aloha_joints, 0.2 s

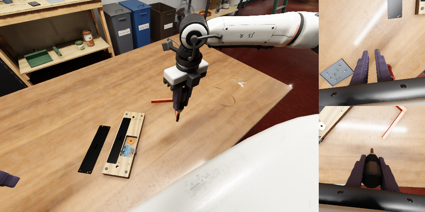R joints 97 61 -99 117 -88 87 52, 400 -268 183, 0 0 -100, 6 -100 0, 30. L joints 91 62 -93 117 -91 88 21, 401 271 173, 0 0 -100, -56 -83 0, 16. Torso joints 375. Base. Head -28 50. Camera 137 -37 580, 57 -31 -77, -48 -88 0
[1.588, 1.079, -1.620, 2.042, -1.580, 1.541, 0.369, 0.12, 1.701, 1.070, -1.721, 2.050, -1.533, 1.511, 0.914, 0.24, 0.375, 0.000, 0.000, 0.000, -0.496, 0.873]

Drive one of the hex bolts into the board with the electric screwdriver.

[1.588, 1.080, -1.620, 2.043, -1.580, 1.540, 0.369, 0.12, 1.703, 1.070, -1.720, 2.050, -1.531, 1.513, 0.913, 0.16, 0.375, 0.000, 0.000, 0.000, -0.496, 0.874]
